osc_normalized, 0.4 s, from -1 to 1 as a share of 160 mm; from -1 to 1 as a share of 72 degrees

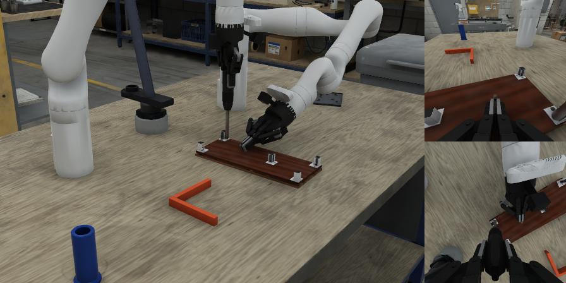R 250 54 197, 1 0 -100, 87 -49 0, 28. L 340 32 36, -23 -86 -46, -97 26 0, 2. Camera 1074 -1027 571, -58 72 -38, 77 63 1

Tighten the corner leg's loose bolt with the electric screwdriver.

[0.010, -0.003, -0.002, 0.000, 0.000, 0.000, 1.00, 0.000, 0.000, 0.000, 0.000, 0.000, 0.000, 1.00]
